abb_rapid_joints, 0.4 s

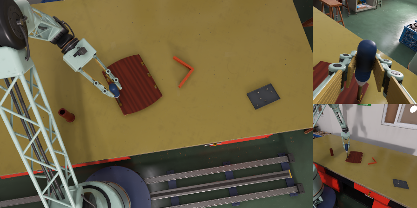R joints -2 41 111 -33 85 -17, 523 -163 200, -67 -58 -47, -66 76 1, 35. Torso joints 25. Base. Camera 107 -308 1235, 30 -3 -95, -13 -99 -1
MoveAbsJ [-2.5,41.0,111.1,-33.0,84.9,-17.4], vmax, fine, tool0;
g_MoveTo 35.1;
Set_torso [25.1];
Set_base [0.0,0.0,0.0];

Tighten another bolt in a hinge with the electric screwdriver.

MoveAbsJ [-2.4,41.0,111.4,-33.0,84.7,-17.4], vmax, fine, tool0;
g_MoveTo 26.0;
Set_base [0.0,0.1,0.0];
